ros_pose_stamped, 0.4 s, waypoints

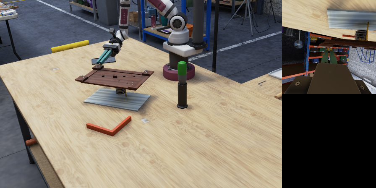R 402 -105 147, 82 49 -29, -51 86 0, 6. Camera 957 1205 667, -45 -77 -45, -84 53 -6
pose: {position: {x: 0.4025, y: -0.1050, z: 0.1469}, orientation: {x: -0.213, y: 0.774, z: 0.160, w: 0.574}}
gripper: {position: 0.0060}

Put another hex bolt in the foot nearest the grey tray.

pose: {position: {x: 0.4030, y: -0.1058, z: 0.1429}, orientation: {x: -0.212, y: 0.774, z: 0.160, w: 0.574}}
gripper: {position: 0.0000}
